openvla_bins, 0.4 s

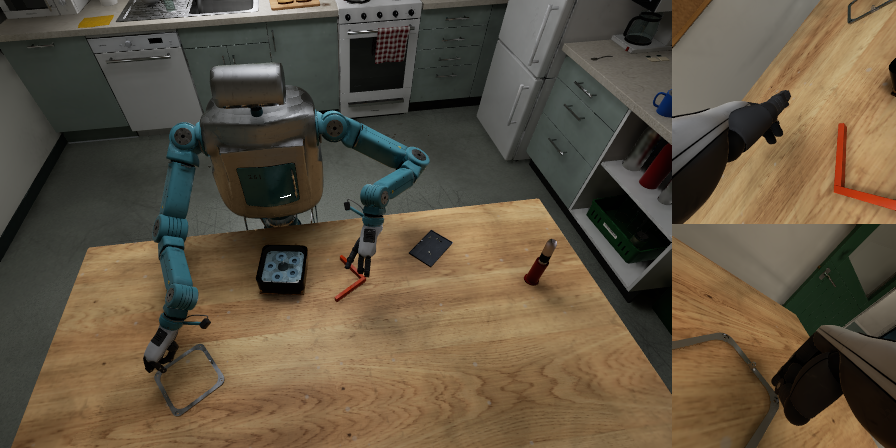R -490 411 1103, -11 81 58, -53 44 -72, 0, tips 21 44 81, 17 48 125, 6 44 74. L 92 124 1228, 3 67 74, 14 -74 66, 0, tips 64 -96 79, 23 -80 105, 5 -84 111. Base. Camera 1902, -3 -67 -75

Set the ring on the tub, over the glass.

129 138 139 128 128 128 0 128 128 128 128 128 128 128 128 128 128 128 128 128 128 128 0 128 128 128 128 128 128 128 128 128 128 128 128
